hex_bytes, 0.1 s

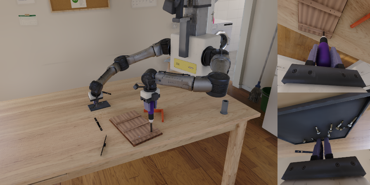R -357 740 1424, -22 87 44, -89 0 -45, 7. L 38 578 1023, 0 100 0, 79 0 62, 35. Base. Camera 763, -2 43 90, 100 4 0

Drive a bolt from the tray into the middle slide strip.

800800800800800800F41800800800800800800FC0800800800
